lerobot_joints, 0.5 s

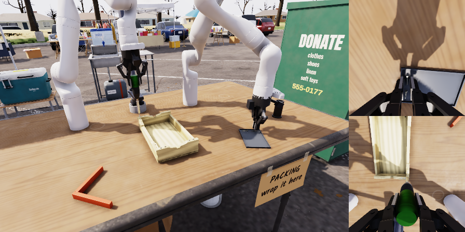R joints 118 19 82 112 -23 68 -28, 245 -49 248, -2 2 -100, 0 -100 -2, 33. L joints 16 50 46 101 -45 51 -15, 522 423 39, -2 -1 -100, 91 -42 -1, 12. Camera 1073 -218 460, -83 35 -43, 41 91 -4
{"right_j1.pos": 118.5, "right_j2.pos": 19.2, "right_j3.pos": 82.2, "right_j4.pos": 111.6, "right_j5.pos": -22.7, "right_j6.pos": 67.5, "right_j7.pos": -27.8, "right_grip.pos": 38, "left_j1.pos": 16.5, "left_j2.pos": 49.6, "left_j3.pos": 45.7, "left_j4.pos": 101.1, "left_j5.pos": -44.9, "left_j6.pos": 50.6, "left_j7.pos": -15.1, "left_grip.pos": 14}

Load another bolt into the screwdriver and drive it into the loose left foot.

{"right_j1.pos": 118.0, "right_j2.pos": 19.5, "right_j3.pos": 81.8, "right_j4.pos": 112.1, "right_j5.pos": -23.0, "right_j6.pos": 67.0, "right_j7.pos": -27.5, "right_grip.pos": 1, "left_j1.pos": 16.8, "left_j2.pos": 49.7, "left_j3.pos": 44.9, "left_j4.pos": 102.6, "left_j5.pos": -46.2, "left_j6.pos": 47.8, "left_j7.pos": -13.9, "left_grip.pos": 14}
